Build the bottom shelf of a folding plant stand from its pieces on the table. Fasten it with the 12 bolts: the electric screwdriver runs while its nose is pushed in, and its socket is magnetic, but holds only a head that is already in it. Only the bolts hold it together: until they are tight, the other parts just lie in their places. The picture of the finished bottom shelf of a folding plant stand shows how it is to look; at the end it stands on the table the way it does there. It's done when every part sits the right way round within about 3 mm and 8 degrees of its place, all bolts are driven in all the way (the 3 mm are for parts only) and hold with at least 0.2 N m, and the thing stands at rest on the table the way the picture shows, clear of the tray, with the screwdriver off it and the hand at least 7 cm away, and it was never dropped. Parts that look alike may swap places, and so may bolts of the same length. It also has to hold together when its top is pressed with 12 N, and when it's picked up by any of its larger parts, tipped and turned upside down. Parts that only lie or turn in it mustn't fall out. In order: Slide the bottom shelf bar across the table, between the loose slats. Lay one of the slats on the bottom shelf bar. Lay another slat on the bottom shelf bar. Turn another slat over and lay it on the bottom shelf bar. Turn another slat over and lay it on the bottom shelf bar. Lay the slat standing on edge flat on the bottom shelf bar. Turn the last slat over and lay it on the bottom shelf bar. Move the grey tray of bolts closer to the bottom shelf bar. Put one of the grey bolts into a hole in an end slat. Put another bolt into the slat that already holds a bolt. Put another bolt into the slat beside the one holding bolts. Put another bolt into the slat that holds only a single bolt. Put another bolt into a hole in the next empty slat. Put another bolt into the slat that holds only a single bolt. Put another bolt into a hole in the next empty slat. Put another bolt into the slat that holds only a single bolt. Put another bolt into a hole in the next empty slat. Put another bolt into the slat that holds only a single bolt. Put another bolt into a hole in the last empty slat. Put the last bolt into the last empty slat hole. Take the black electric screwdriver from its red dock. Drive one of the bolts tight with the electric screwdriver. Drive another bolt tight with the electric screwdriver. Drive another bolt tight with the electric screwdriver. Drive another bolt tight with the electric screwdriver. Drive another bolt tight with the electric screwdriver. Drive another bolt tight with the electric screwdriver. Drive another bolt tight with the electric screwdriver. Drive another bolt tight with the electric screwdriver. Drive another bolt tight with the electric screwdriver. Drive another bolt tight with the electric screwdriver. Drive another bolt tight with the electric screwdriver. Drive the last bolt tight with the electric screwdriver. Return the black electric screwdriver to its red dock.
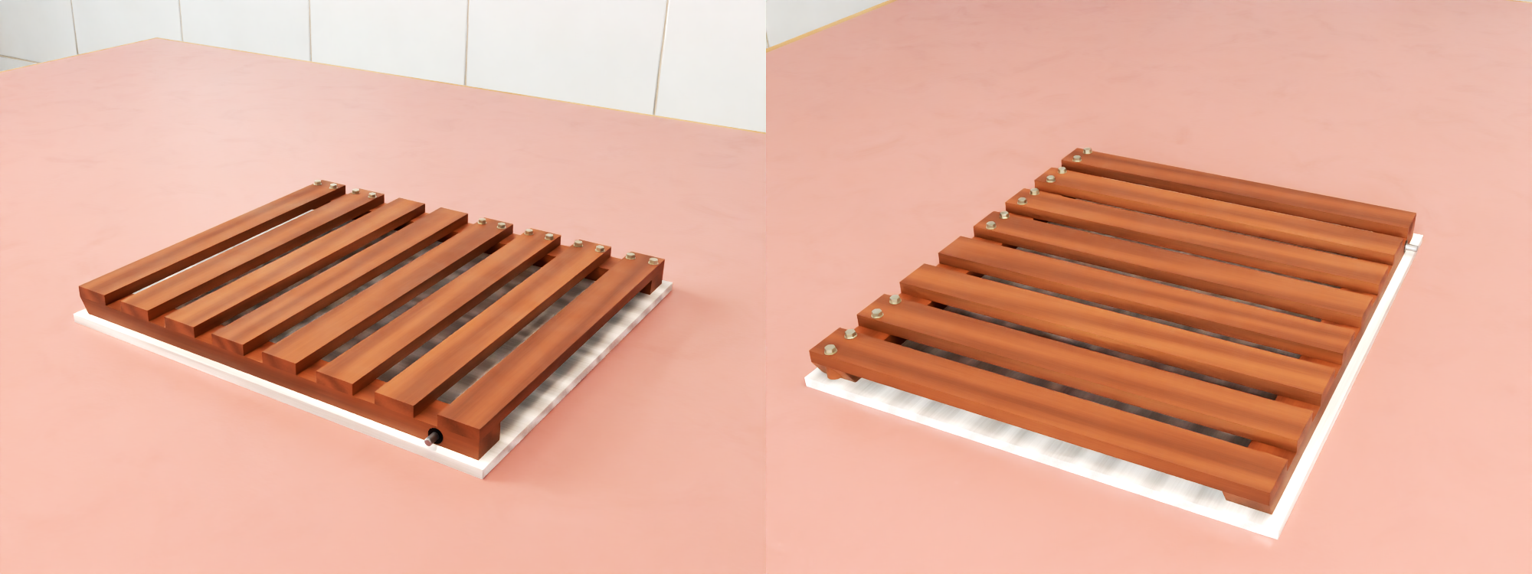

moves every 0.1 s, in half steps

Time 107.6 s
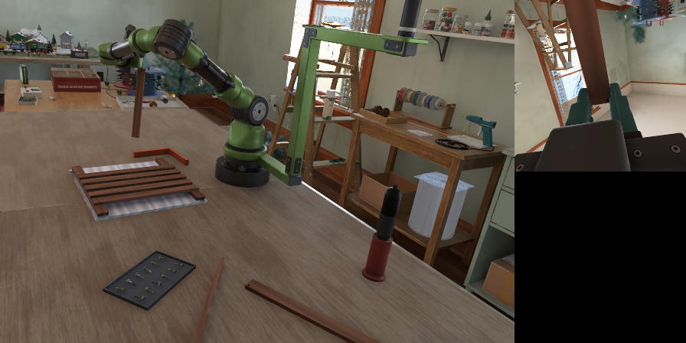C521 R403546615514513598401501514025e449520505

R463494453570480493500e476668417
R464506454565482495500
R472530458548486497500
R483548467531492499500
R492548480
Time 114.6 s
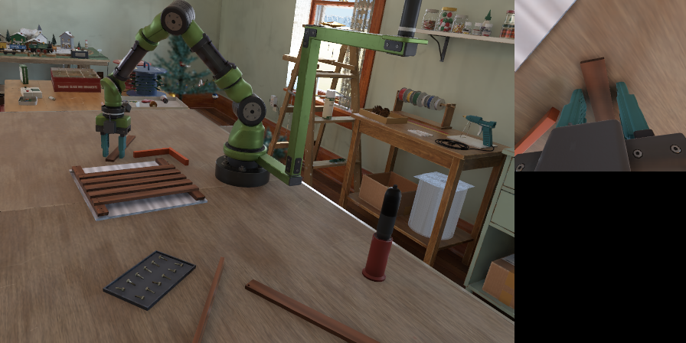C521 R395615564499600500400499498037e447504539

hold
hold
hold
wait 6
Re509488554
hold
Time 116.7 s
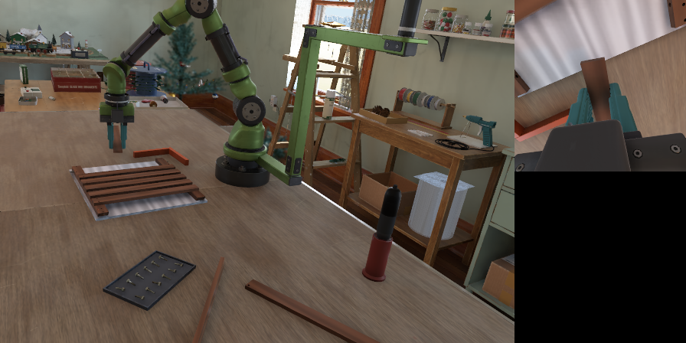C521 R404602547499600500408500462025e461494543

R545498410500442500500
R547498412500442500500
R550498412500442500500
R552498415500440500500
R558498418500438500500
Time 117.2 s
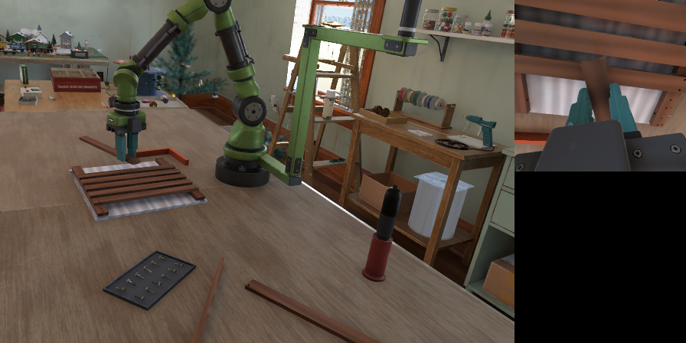C521 R418602524499600500443499418025e471489539

R562498422500440500500
R567498425500440500500
R574500430500438497500
R578500437499438499500
R583498446500440500500
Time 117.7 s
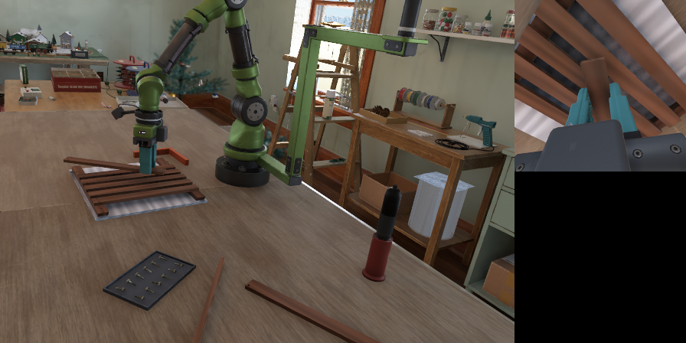C521 R438601505499600500498500400025e480487537

R586494452500442500500
R589496455499442499500
R588500458499444499500
R578510461500450500500
R565522468500460500500
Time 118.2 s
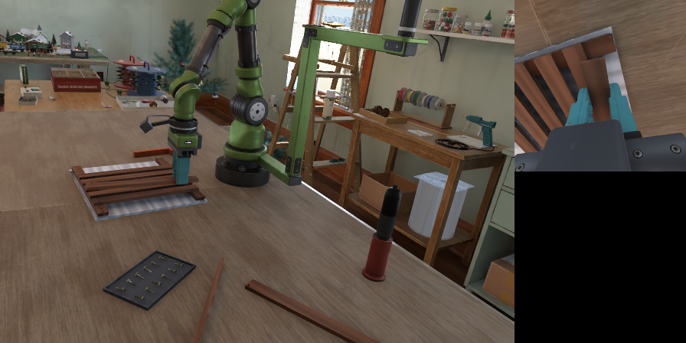C521 R461602494499600500547500412025e488485538

R541532479499476499500
R516536491499490499500
R503526497
R500510500500500500500
hold
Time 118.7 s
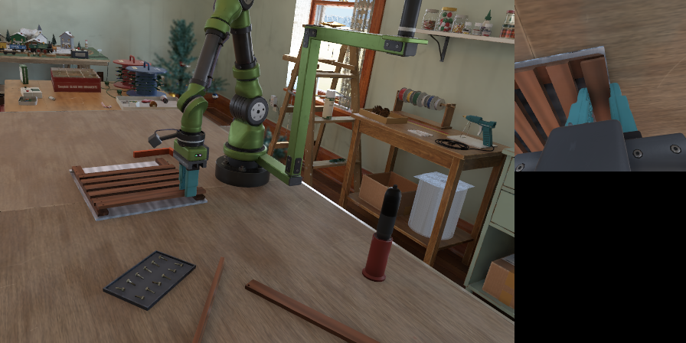C521 R465608493499600499554500416025e484487533

hold
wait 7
R499502501
R499506501
R499508501
R500506500
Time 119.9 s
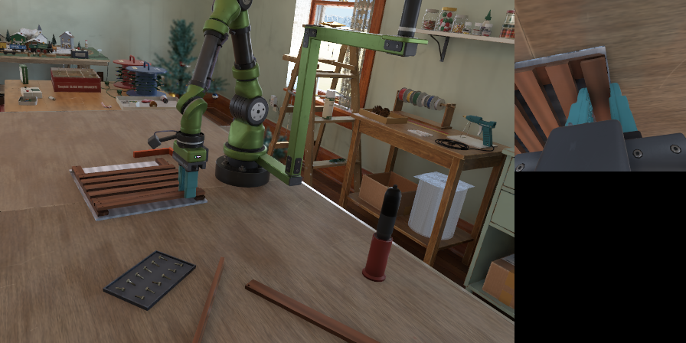C521 R465610493499600499554500416025e483487532

R500506500
hold
R500504500
R500504500
R500504500
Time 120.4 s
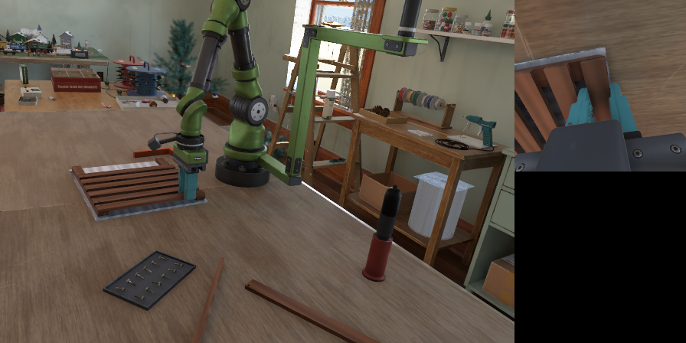C521 R465611493500600499554500416025e482487531

hold
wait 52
R500502500500500500515
R500502500500500500505
hold
hold
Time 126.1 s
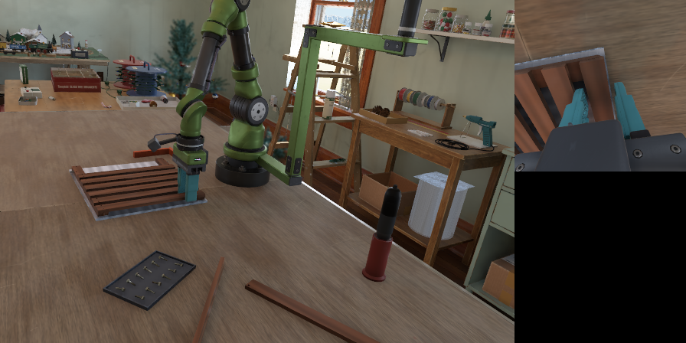C521 R465611493500600499554499416030e482488531

hold
hold
R500486500
R500464500
R501454480500516500500
R505458449500544500500
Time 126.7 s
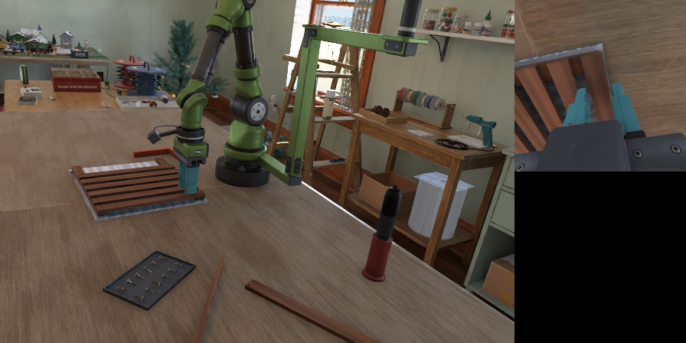C521 R465606492500600499553499415030e486486534

R508470423500568500510
R507486407500582500500
R508498401500586500500
R508502401500588500500
R508500401500590500500
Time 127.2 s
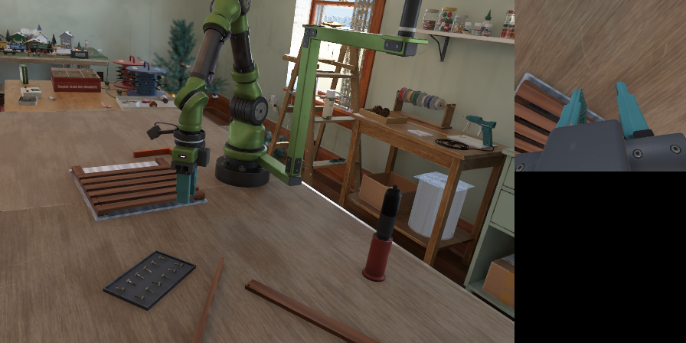C521 R467601467499600500479500402040e482490521

R508498401499590499500
R508500401499588499500
R509500400499588499500
R509500400499588501500
R508498401499588501500
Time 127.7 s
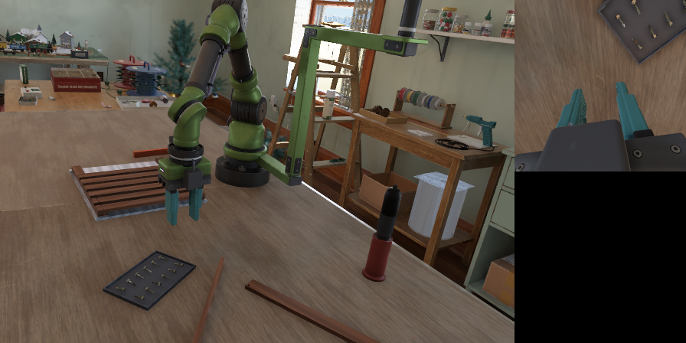C521 R470601440500600501413500450040e483500503

R507500407497582500500
R505506420497572500500
R503514438499556501500
R502520460500536500500
R500518479499518499500
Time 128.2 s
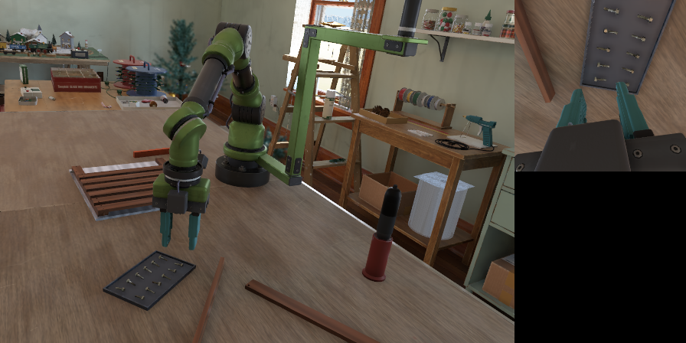C521 R472603421500600501400500507040e487513489

R499510493
hold
R499500501499500501500
hold
R500500500500500500500
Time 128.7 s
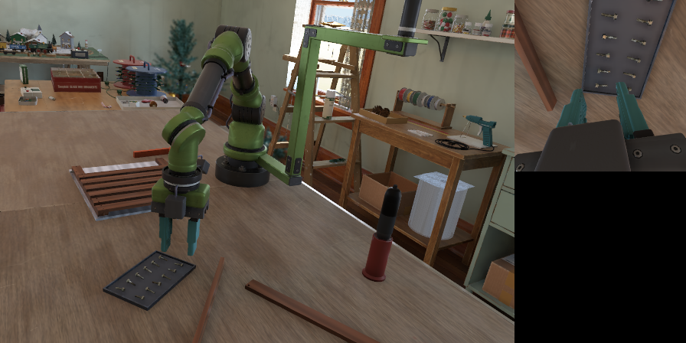C521 R472605420500600500401500510040e487513488

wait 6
R501500499500500500482
R516500494
R536502486
R559506479
R572508472
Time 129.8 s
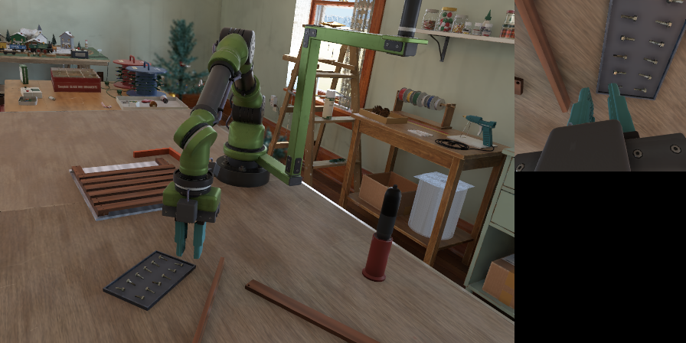C521 R479605417500600500401500510022e490515487

R566512475
R552514480
R532518487
R516520494
R509520498
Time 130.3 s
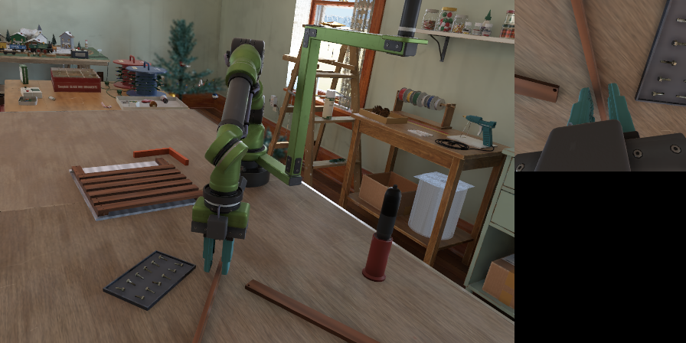C521 R491610413500600500401500510022e495519483

R504518499
R500512500
R499506501500500500478
hold
R500502500
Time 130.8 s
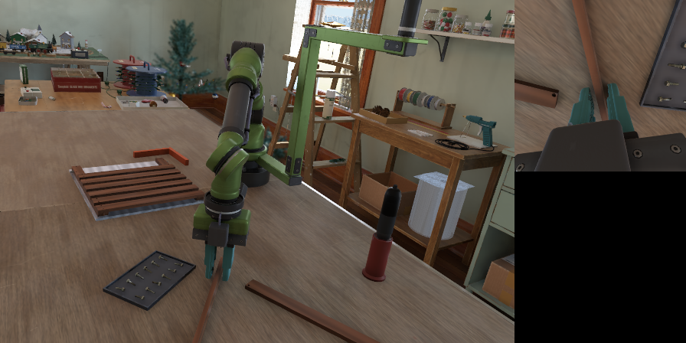C521 R492612413500600500401500510014e495520482

hold
hold
hold
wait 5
Re490500501
hold
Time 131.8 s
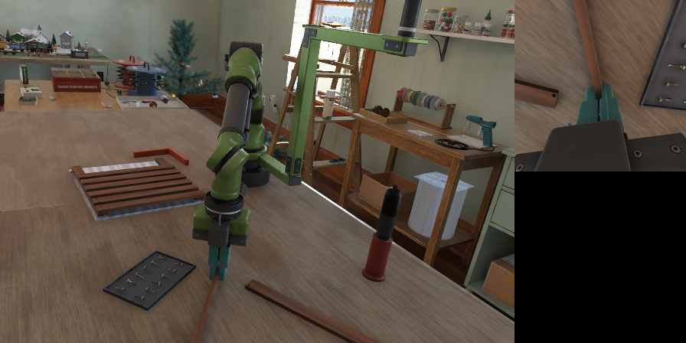C521 R492612413500600500401500510007e494520482

R500500500500500506500
R501500499502500514500e510502499
R503500500503500521500
R503498500504500529500e529508493
R503498500504500534500e533512492
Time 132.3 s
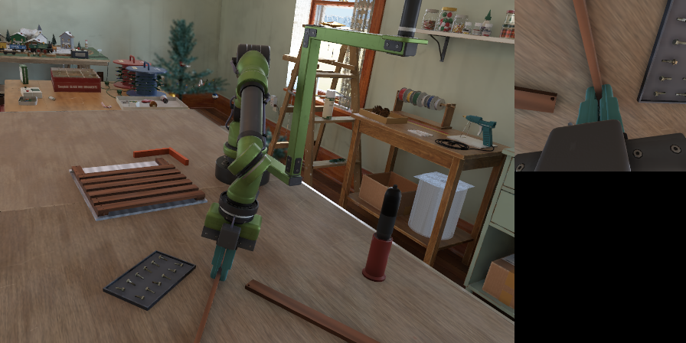C521 R492612413484599502402484510007e498521482

R504498499505500536500e530518489
R504500499503500533500e522520488
R504500499503498527500e512520489
R503500500503498521500e505520490
R501500499502500517500e503518492
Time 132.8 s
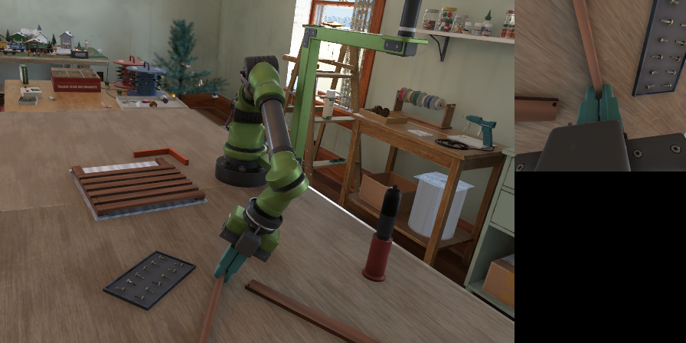C521 R493612413456590505411456509007e503526479

R500500500499500511500
R500500500500500506500
hold
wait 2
R500500500500500500515
R500500500500500500510
